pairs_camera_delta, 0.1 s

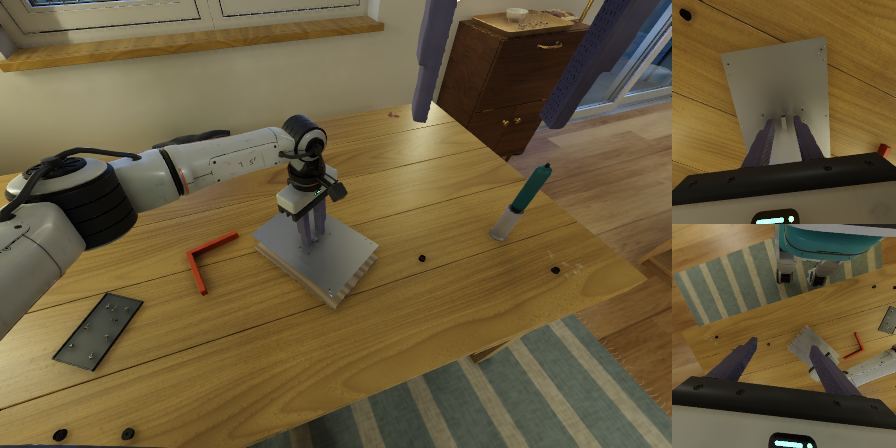R 127 -98 229, 1 65 76, -99 -8 8, 98. L -54 25 656, 0 65 76, -63 59 -50, 36. Base. Camera 1356, 0 -65 -76

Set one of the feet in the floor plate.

R: position x=+11 y=+15 z=+47 rotation rx=+0.0 ry=+2.9 rz=+3.4 grip=-40 | L: position x=+0 y=-16 z=-18 rotation rx=-0.1 ry=-0.1 rz=+0.0 | base forward=+0 left=+0 turn_left=+0.0
